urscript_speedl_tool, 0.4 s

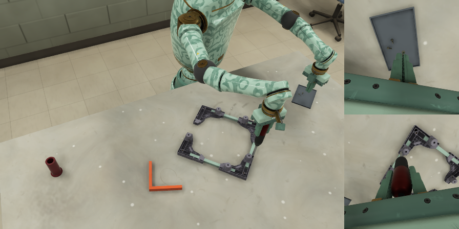R 343 878 687, -1 100 1, -94 -1 -35, 32. L 689 1021 1066, 0 100 0, 58 1 -81, 2. Base. Camera 1086, 0 75 66, 100 0 0

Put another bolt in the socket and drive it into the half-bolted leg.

speedl(in_tool([0.000, 0.000, 0.022, 0.00, 0.00, 0.00]), a=5) # right
rq_move(255) # right
speedl(in_tool([0.000, 0.000, 0.000, 0.00, 0.00, 0.00]), a=5) # left
rq_move(255) # left
set_base([0.000, 0.000, 0.000])
